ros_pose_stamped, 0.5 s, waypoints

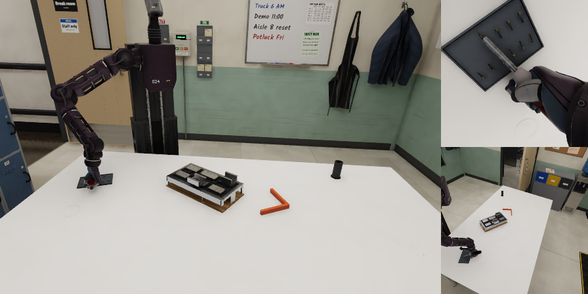R 316 -430 17, 12 -76 -64, 11 65 -75, 0, tips 31 54 86, 16 28 62, 5 27 62, -7 23 60, -18 22 59. Base. Camera 1461 -366 671, -81 43 -41, 46 89 2
pose: {position: {x: 0.3160, y: -0.4302, z: 0.0169}, orientation: {x: 0.024, y: 0.906, z: -0.415, w: 0.075}}
gripper: {position: 0.0000}
thumb: {thumb_x: 0.0307, thumb_y: 0.0542, thumb_z: 0.0858}
index: {index_x: 0.0163, index_y: 0.0281, index_z: 0.0624}
middle: {middle_x: 0.0051, middle_y: 0.0268, middle_z: 0.0624}
ring: {ring_x: -0.0071, ring_y: 0.0228, ring_z: 0.0597}
little: {little_x: -0.0176, little_y: 0.0225, little_z: 0.0591}
base: {forward: 0.0000, left: 0.0000, turn_left: 0.000}

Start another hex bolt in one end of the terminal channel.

pose: {position: {x: 0.3091, y: -0.4299, z: 0.0163}, orientation: {x: 0.022, y: 0.901, z: -0.426, w: 0.074}}
thumb: {thumb_x: 0.0283, thumb_y: 0.0636, thumb_z: 0.0797}
index: {index_x: 0.0183, index_y: 0.0381, index_z: 0.0435}
middle: {middle_x: 0.0051, middle_y: 0.0358, middle_z: 0.0454}
ring: {ring_x: -0.0088, ring_y: 0.0340, ring_z: 0.0414}
little: {little_x: -0.0193, little_y: 0.0344, little_z: 0.0389}
